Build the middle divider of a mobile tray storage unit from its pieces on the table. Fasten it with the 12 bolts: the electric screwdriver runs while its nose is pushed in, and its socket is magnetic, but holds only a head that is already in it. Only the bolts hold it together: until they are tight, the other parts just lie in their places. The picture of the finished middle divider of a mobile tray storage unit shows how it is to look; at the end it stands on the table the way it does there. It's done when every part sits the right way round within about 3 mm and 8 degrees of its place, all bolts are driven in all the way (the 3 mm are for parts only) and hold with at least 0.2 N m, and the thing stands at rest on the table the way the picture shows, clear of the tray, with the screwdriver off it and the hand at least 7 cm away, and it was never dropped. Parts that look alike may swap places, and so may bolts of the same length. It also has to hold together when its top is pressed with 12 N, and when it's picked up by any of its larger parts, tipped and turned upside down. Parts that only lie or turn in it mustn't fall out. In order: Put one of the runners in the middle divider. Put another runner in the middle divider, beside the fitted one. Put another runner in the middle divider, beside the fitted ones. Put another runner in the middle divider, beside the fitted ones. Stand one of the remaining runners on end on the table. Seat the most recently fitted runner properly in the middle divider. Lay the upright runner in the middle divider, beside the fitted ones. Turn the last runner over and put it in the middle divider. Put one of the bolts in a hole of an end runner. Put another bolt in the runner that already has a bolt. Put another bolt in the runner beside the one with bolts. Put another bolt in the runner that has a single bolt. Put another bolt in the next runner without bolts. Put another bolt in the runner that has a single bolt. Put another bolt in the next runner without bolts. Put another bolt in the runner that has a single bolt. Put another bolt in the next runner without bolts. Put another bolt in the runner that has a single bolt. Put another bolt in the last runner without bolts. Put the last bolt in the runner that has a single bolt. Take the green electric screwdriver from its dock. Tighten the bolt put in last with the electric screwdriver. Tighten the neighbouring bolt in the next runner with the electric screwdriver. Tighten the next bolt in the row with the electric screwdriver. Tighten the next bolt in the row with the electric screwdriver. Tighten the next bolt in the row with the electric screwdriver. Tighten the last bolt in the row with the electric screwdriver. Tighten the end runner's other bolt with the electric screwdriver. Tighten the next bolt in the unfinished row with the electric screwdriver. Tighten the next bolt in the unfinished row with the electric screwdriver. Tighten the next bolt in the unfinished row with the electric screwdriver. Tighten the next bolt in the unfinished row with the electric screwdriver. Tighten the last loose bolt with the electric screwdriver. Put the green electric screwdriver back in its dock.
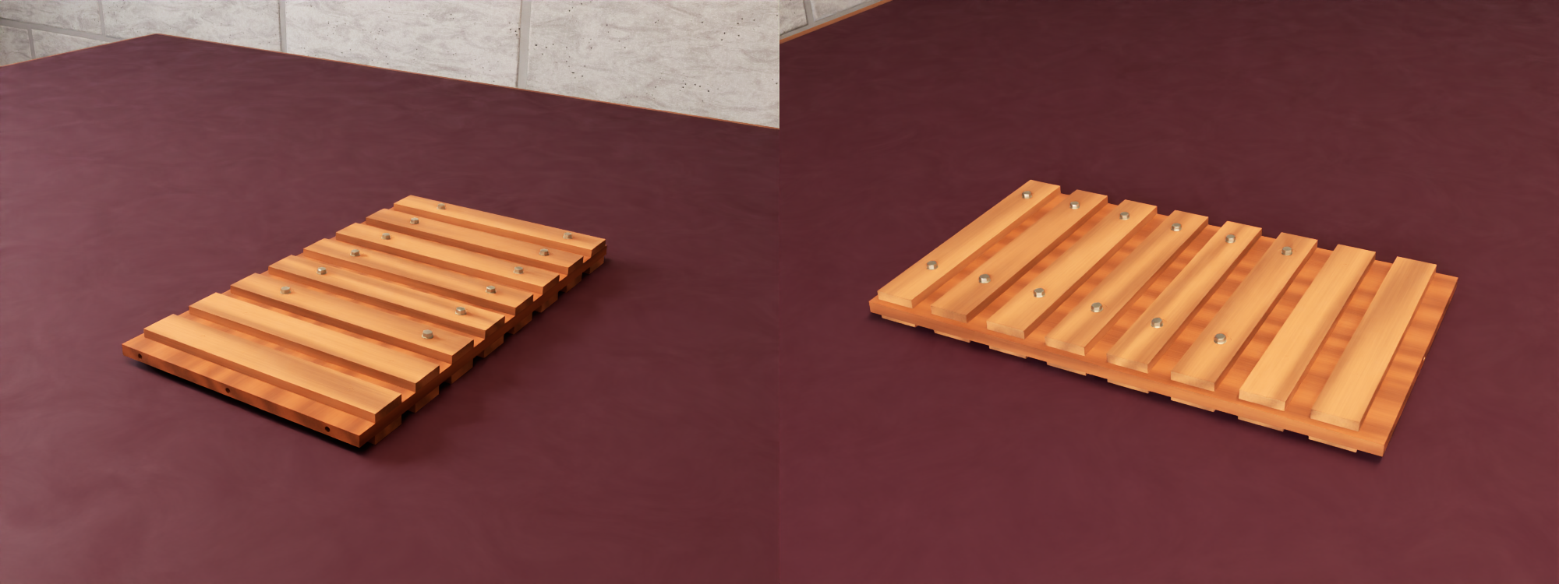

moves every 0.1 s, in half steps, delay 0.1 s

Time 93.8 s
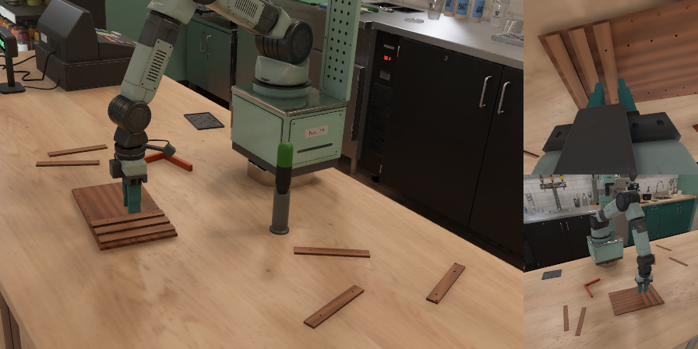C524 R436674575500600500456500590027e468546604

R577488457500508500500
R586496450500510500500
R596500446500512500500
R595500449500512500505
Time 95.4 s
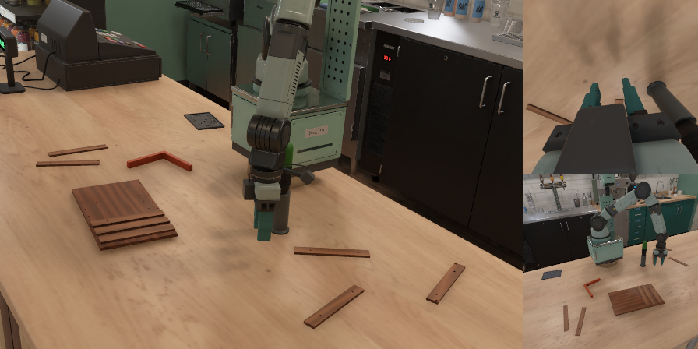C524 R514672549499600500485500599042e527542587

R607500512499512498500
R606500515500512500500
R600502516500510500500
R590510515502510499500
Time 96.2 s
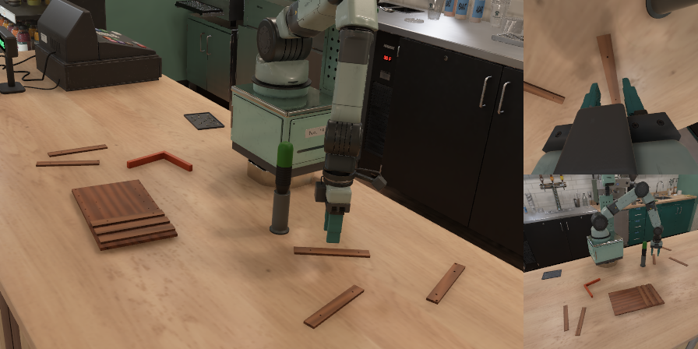C524 R551674554500600500499500600042e554544593

R505512501
hold
hold
hold
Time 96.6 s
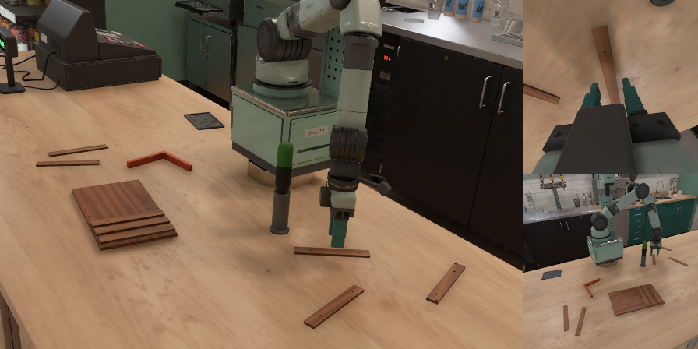C524 R553677554500600500500500600042e555546592

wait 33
R500502500
R500506500
R500512500
R500520500
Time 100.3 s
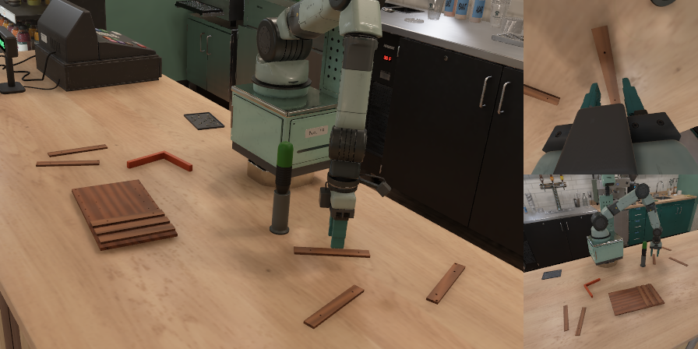C524 R553678554500600500500500600042e555546592

R502528499
R502530499
R502526499
R500516500
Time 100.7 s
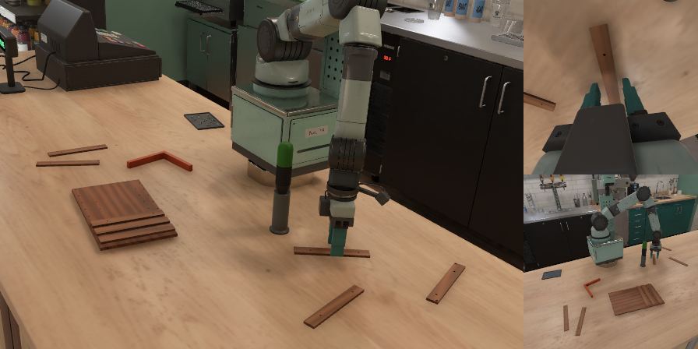C524 R553683554500600500500500600042e555550590

R500508500
hold
hold
R500500500500500500468
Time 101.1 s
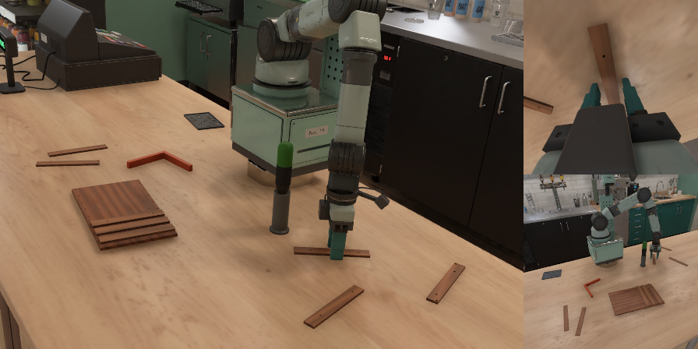C524 R554685554500600500500500600042e555552589

hold
hold
hold
hold
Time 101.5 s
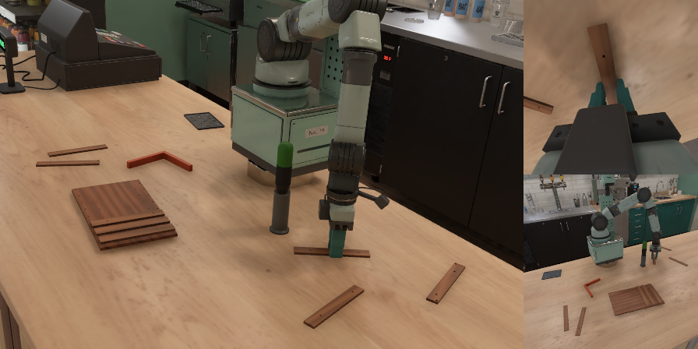C524 R554685554500600500500500600023e555552589

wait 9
R500498500
R500492500
R497484499
R493476500
R480470498500498500500
R461468497500496500500
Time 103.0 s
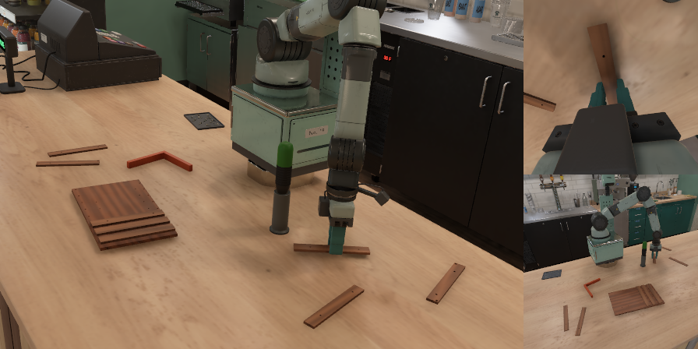C524 R553682554500600500500500600023e555549590

R439470494500494500500
R417478493500492500500
R402484490500490500500
R396488493500490500500
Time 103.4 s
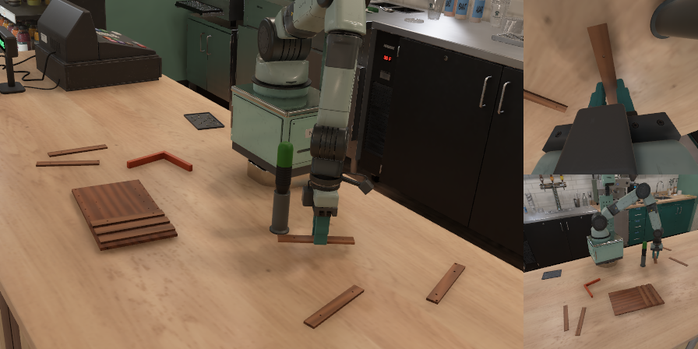C524 R541676553500600500496500600023e546544589

R391490496500490500500
R395494499501490502500
R397498502501488502500
R396500505500488500500
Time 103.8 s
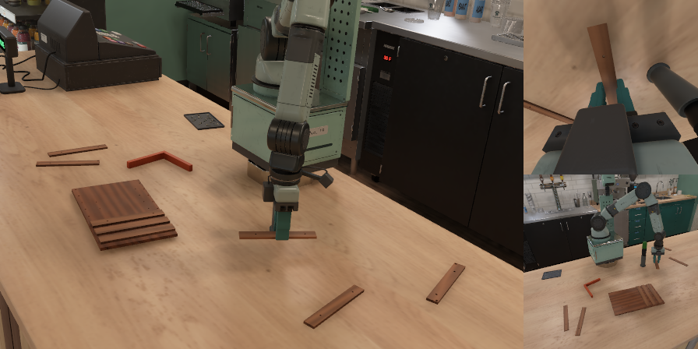C524 R520674552500600500488500599023e529542587

R394500509500488500500
R397498514500490500500
R394498520500490500500
R395496526500490500500
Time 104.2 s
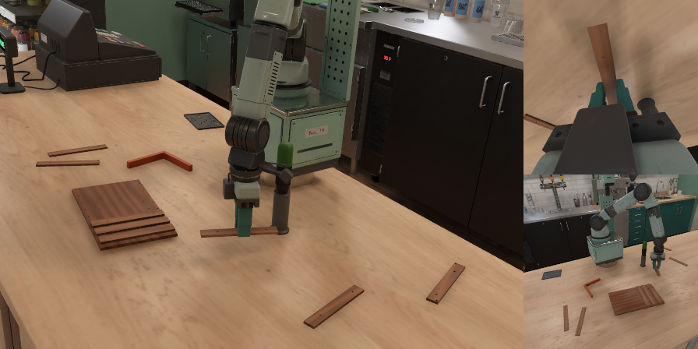C524 R498674554500600500480500598023e513542587

R397496530500490500500
R399498533500488500500
R401500537500488500500
R400500539501488502500
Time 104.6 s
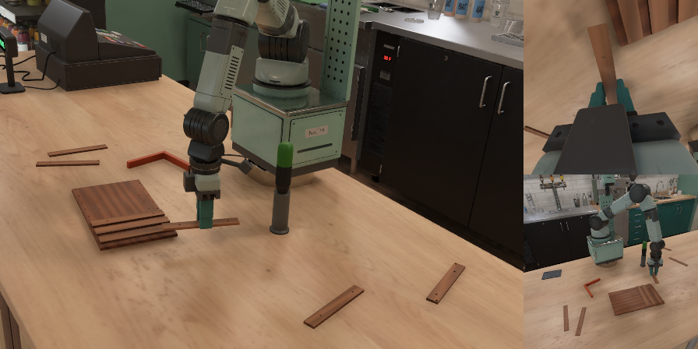C524 R477673560500600500472500596023e496542591

R400502542501490502500
R404502546500490500500
R406502553500490500500
R408502553500488500500
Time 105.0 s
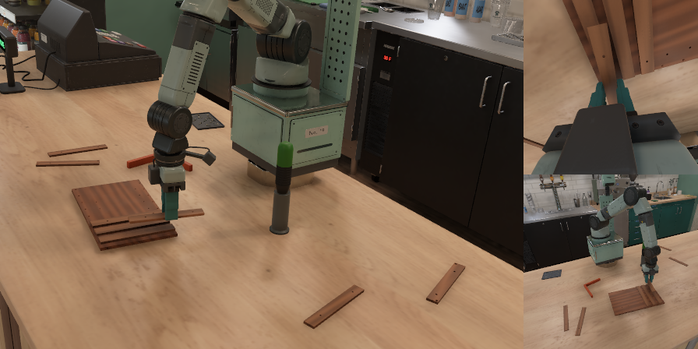C524 R456673568500600500465500594023e481543598

R411504554500490500500
R420506553500492500500
R432508546500492500500
R448514535500494500500
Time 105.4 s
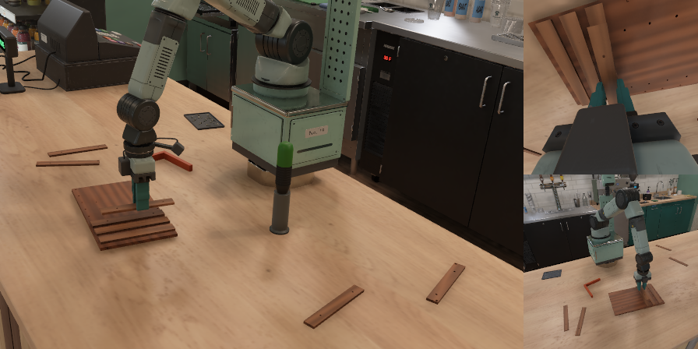C524 R438674579500600500458500591023e468544606

R465518523501496502500
R483518510
R495512503
hold
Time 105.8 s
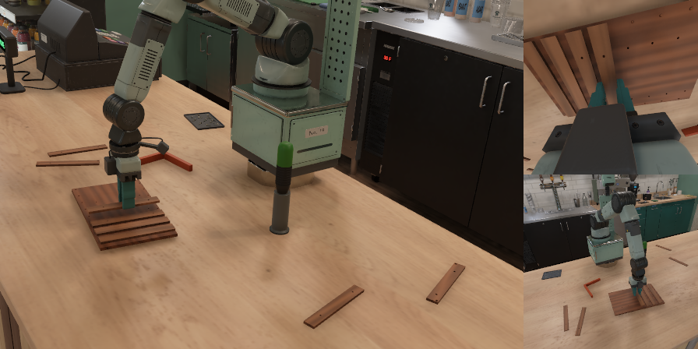C524 R430677585500600500455500589023e462547610

R500502500
R500500500
hold
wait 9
R500500500499500498500
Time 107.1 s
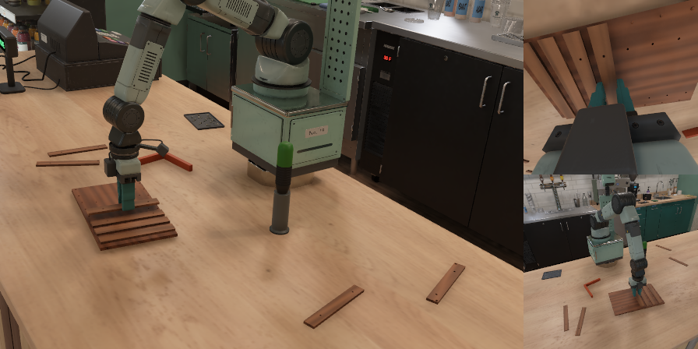C524 R430678585499600500455500590023e462548609

hold
hold
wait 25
R500502500
hold
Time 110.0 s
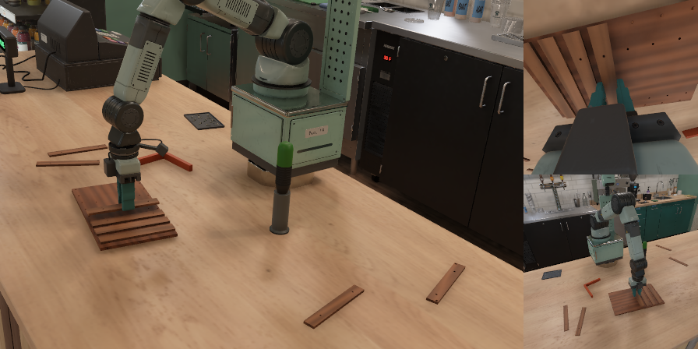C524 R430678585500600500455500590023e461548610

R500506500
R500510500
R500512500
R500510500
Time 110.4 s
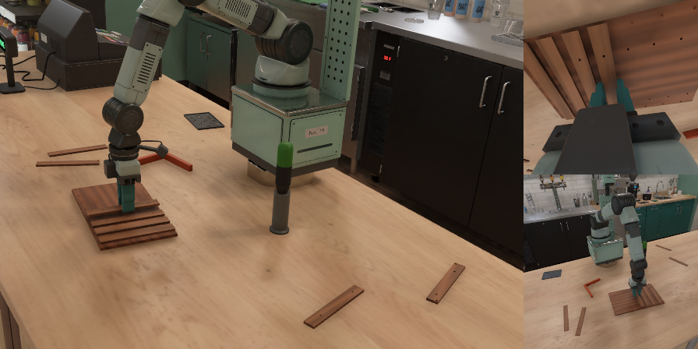C524 R430679585500600500455500590023e461549610

R502508499
R502508499
hold
R498504501
